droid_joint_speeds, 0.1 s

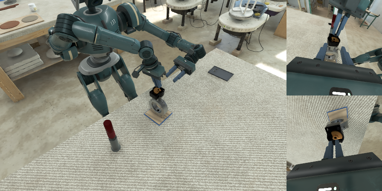R joints 127 1 -130 81 -43 51 -42, 507 45 238, 14 21 -97, -98 -10 -16, 8. L joints 46 41 -33 85 -60 76 -66, 508 137 232, 0 -95 -31, -100 0 0, 43. Torso joints 358. Base. Camera 975 -386 836, -56 40 -73, 63 78 -5

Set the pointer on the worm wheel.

[-0.03, -0.02, -0.06, 0.07, -0.08, -0.14, 0.05, 0.95, -0.02, 0.02, 0.01, 0.02, 0.00, -0.01, 0.01, 0.64, 0.000, 0.000, 0.000, 0.00]
